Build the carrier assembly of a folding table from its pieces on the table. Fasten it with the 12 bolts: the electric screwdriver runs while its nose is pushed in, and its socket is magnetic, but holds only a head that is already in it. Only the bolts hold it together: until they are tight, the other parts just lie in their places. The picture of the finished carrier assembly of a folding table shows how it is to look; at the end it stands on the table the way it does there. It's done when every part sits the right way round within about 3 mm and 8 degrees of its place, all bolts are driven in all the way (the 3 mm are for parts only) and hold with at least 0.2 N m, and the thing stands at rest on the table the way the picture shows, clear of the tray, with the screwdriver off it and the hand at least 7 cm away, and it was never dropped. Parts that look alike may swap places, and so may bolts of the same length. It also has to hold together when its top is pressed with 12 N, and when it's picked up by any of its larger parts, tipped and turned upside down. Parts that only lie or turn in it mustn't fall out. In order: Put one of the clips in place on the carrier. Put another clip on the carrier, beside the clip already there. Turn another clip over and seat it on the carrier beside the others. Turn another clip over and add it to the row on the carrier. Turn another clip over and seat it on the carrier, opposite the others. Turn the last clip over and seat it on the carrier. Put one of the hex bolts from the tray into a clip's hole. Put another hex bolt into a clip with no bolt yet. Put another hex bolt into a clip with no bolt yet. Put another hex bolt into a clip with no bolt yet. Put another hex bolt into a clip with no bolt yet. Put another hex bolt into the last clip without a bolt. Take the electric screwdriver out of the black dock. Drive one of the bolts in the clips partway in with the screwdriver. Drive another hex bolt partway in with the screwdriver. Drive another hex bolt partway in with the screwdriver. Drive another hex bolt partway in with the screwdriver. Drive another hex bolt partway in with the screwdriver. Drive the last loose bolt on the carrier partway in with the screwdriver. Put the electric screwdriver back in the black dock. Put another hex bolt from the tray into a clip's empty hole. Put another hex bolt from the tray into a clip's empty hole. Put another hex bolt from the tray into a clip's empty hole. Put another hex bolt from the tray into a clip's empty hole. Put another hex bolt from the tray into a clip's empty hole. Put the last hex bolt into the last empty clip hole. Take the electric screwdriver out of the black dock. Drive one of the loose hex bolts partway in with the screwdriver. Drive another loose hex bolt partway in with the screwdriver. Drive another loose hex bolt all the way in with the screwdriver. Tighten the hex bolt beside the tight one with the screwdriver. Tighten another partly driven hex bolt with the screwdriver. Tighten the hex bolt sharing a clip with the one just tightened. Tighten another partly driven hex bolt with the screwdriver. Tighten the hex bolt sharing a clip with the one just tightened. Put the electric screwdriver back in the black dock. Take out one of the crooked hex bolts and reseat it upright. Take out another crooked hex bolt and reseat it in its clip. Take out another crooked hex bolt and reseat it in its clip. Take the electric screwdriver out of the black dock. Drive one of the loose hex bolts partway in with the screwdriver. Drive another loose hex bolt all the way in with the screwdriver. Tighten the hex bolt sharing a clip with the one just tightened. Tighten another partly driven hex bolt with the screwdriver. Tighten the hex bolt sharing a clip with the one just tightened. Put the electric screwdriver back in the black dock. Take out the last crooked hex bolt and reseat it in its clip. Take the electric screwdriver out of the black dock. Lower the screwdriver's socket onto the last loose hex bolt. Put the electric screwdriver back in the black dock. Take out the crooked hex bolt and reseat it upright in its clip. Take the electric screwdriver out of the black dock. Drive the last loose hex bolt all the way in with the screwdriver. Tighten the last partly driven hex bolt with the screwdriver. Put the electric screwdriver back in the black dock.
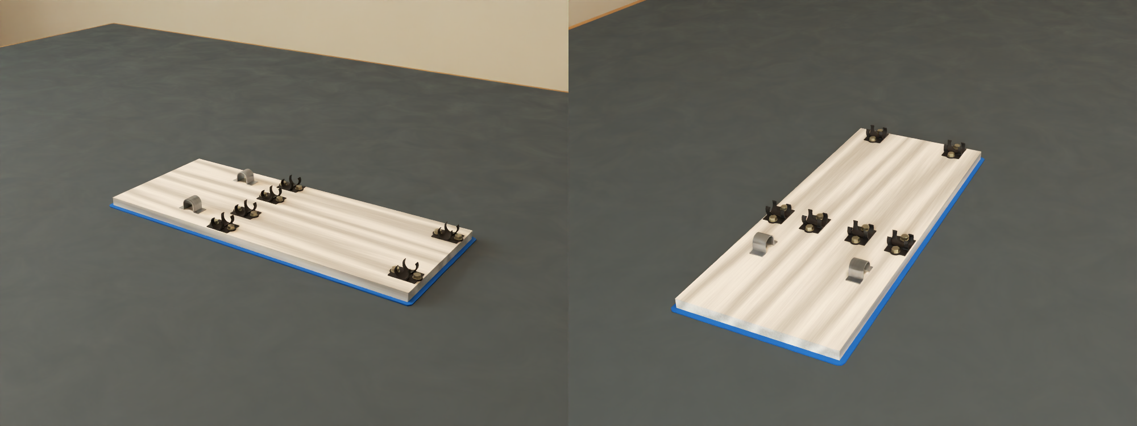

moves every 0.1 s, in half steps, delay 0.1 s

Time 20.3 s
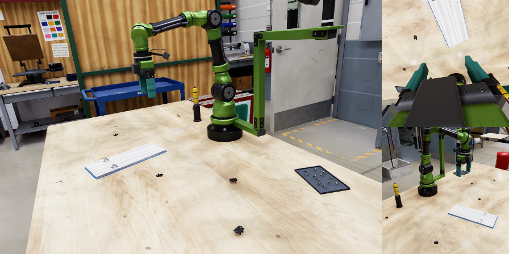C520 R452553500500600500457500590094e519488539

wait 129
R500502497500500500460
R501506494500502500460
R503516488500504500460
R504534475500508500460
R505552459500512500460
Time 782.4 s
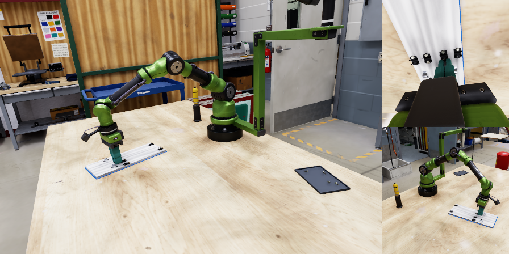C520 R415616485506600505563500422006e479525502

hold
R500502500
R500504500
hold
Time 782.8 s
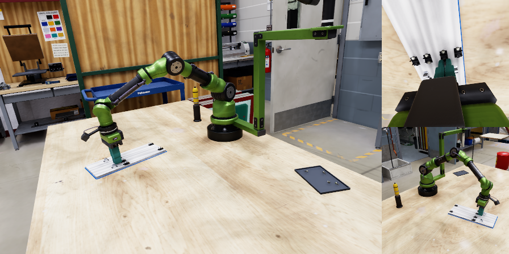C520 R415616485506600505561500421006e479525502

hold
hold
hold
hold
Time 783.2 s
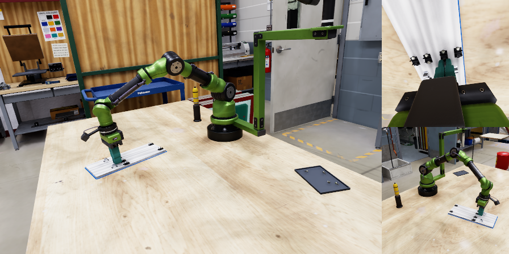C520 R414616485506600505561500421006e478525502

Re505508489
hold
R502504499
hold
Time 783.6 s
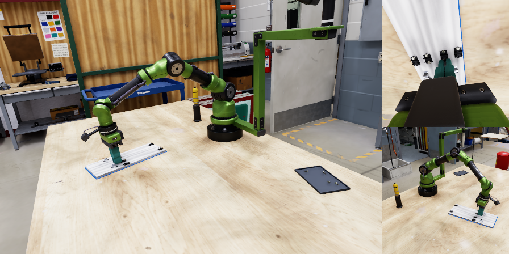C520 R414616485506600505561500421006e479525500

hold
R500502500
R500500500
hold
R500498500
R500500500
R500502500
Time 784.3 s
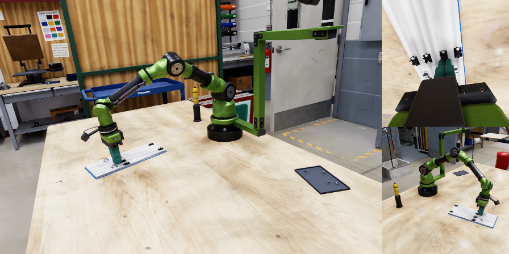C520 R415616485506600505561500421006e479525500

R500504500
R500504500
hold
hold
hold
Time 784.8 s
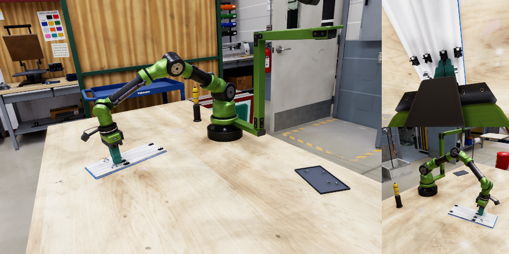C520 R415616485506600505561500421006e479525500

hold
hold
hold
hold
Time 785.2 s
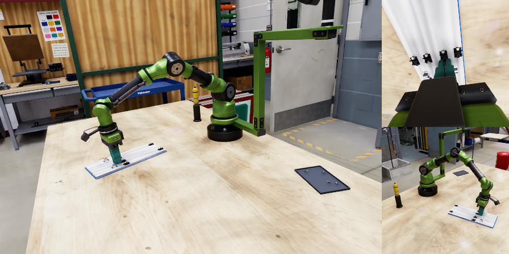C520 R415616485506600505561500421006e479525500

hold
hold
R500502500
R500500500
R502500499500498500500
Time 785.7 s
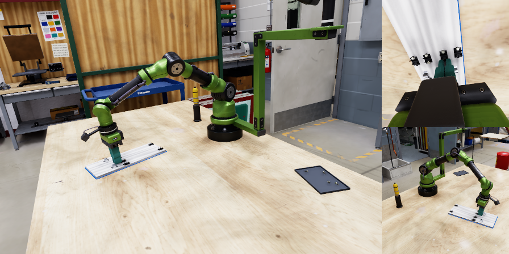C520 R415616485506600505561500421006e479525500

R502498499500496500500
R500498500500496500500
R500498500500496500500
R500502500
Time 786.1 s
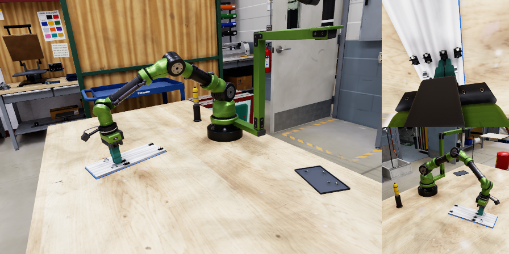C520 R415615485506600505564500423006e479525500

R500502500500498500500
R500504500
R500504500
hold
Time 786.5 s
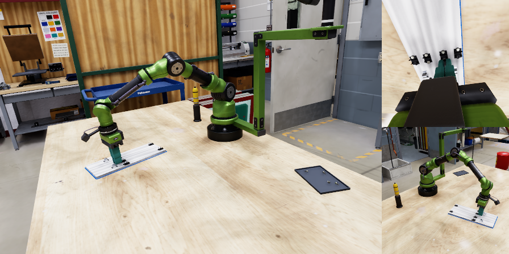C520 R415616485506600505564500423006e479525500

hold
hold
hold
Re505508486
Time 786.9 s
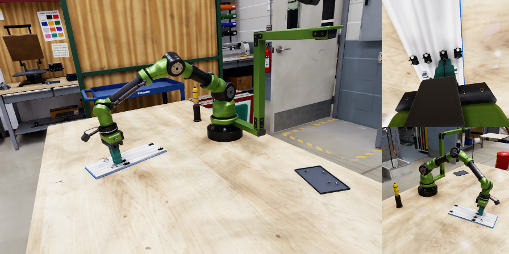C520 R415616485506600505564500423006e479525500

hold
hold
hold
hold
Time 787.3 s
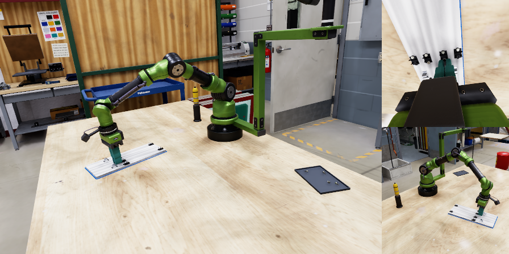C520 R415616485506600505564500423006e480526499

R500502500500500500514
R500502500500500500507
hold
hold
hold
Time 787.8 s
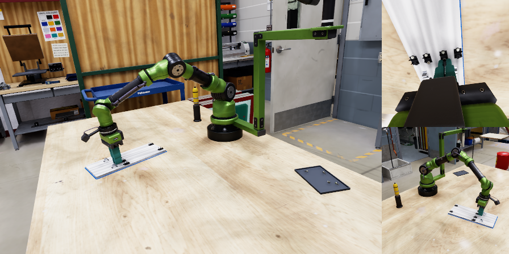C520 R415616485507600505564500423013e480526499

R499498498
R499494498
R500488500
R500484500
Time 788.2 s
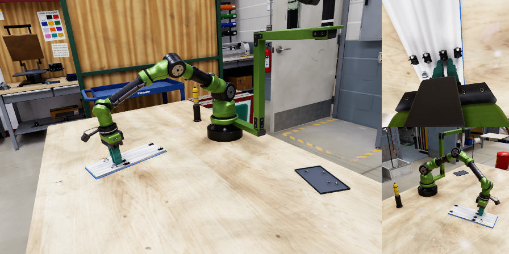C520 R415615485506600505564500423013e480526499

R499484498
R499488498
hold
hold
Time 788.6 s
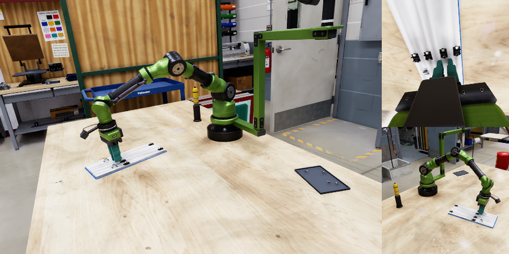C520 R415612485506600505564500423013e481525499

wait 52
R498498501
R498492501
R500484500
R502472499500498500500
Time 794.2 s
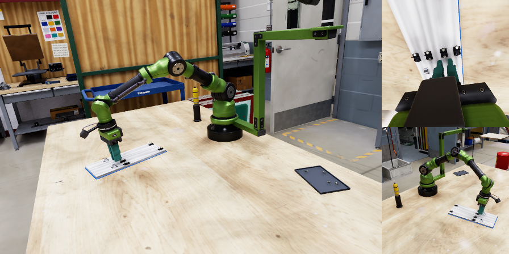C520 R414611485507600505564500423013e481524499

R505464494500494500500
R522472482500482500500
R541486471500466500500
R563496454500446500500
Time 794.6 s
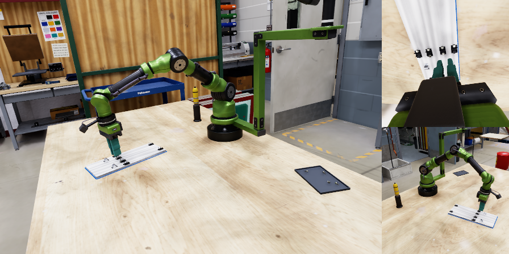C520 R418606482506600506571500430013e485520499

R579502443502432499500
R588504437502426499500
R591504439502422499500
R593502440500422500500
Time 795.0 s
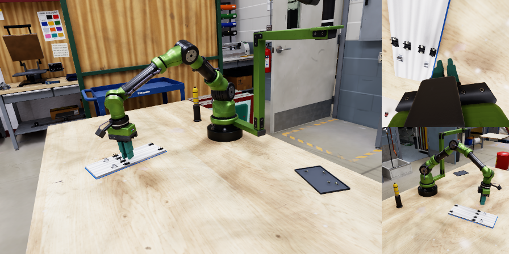C520 R434606470502600508596500473013e496513497

R592502443500422500500
R595502446502422499500
R594504449502422499500
R594504452500422500500
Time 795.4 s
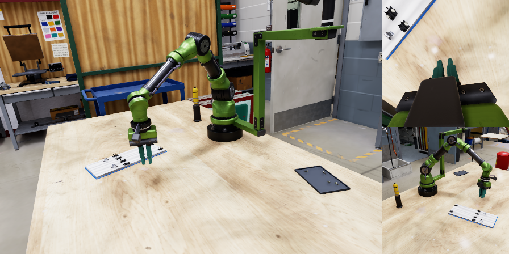C520 R455606458497600509595500531013e507507497

R594502456500422500500
R595502461500422500500
R593504465501422502500
R593504468501422502500
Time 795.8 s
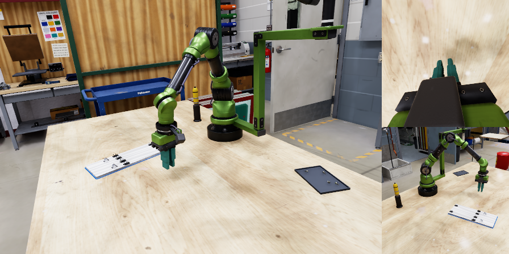C520 R475607449492600506562500579013e514504499

R594504469502422499500
R593502475502422499500
R592502480500422500500
R592502483500422500500
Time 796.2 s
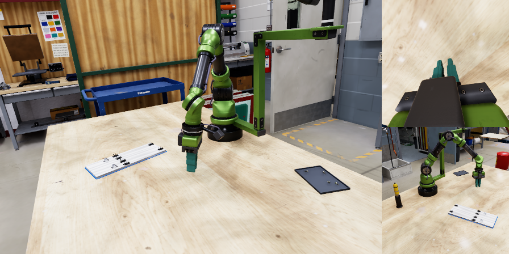C520 R495608443489599501508500600013e520501501

R590502484500422500500e507492510
R589502490500422500500
R589500493498424501500
R589502493500422500500
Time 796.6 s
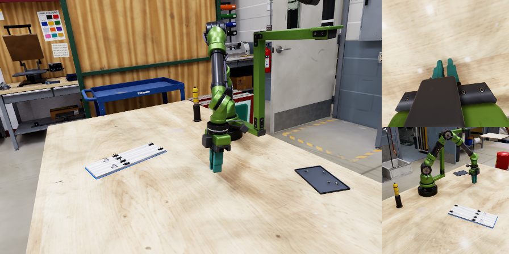C520 R514608440490599495451500587013e522500503

R588504496500422500500
R588504498500422500500e502502499
R589502500500422500500
R586504502500422500500e495506494
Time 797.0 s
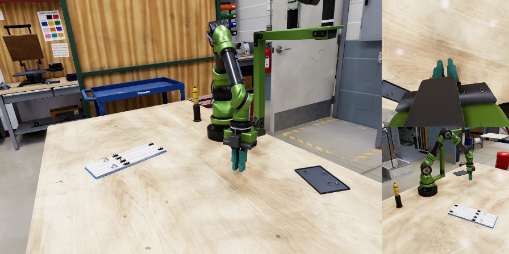C520 R533609440494599490411500546013e524500502

R587502504499422498500
R587502504499422498500
R590502504499422498500
R588504506500422500500
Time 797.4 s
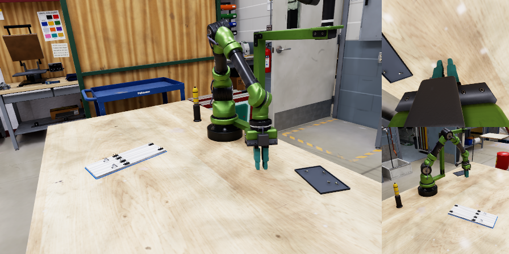C520 R552609441502599488401500489013e524502499

R588504506500422500500
R591502506499422498500e502524469
R592502508499422498500e497532462
R588502506499424498500
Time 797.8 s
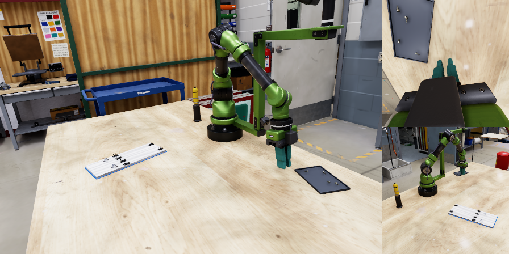C520 R571610442509599490423500436013e525507493

R585502505499428498500e504542458
R572502504500440500500e502544459
R555506505500456500500e501540464
R532514504499474498500
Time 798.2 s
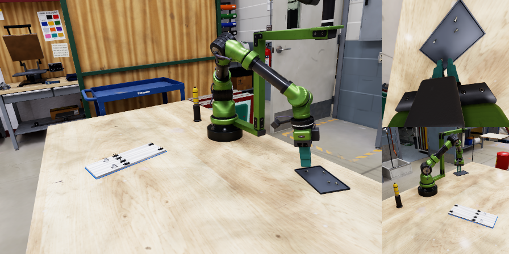C520 R588610443512599495462500407013e526516484

R513518501499488498500
R504516499e497514490
R502512499
hold
